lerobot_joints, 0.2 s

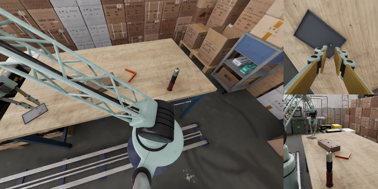R joints -18 50 79 1 61 0, 846 262 63, -18 -5 -98, 29 -96 0, 22. Torso joints 9. Base. Camera 17 148 668, 29 -49 -82, -86 -51 0
{"j1.pos": -17.6, "j2.pos": 50.1, "j3.pos": 79.4, "j4.pos": 0.6, "j5.pos": 61.2, "j6.pos": 0.4, "grip.pos": 13, "t1.pos": 9.4, "forward.pos": 0.0, "left.pos": 0.0, "turn_left.pos": 0.0}

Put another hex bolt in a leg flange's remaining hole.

{"j1.pos": -18.9, "j2.pos": 49.7, "j3.pos": 80.5, "j4.pos": -3.3, "j5.pos": 59.6, "j6.pos": -14.1, "grip.pos": 13, "t1.pos": 9.4, "forward.pos": 0.1, "left.pos": 0.0, "turn_left.pos": 0.0}
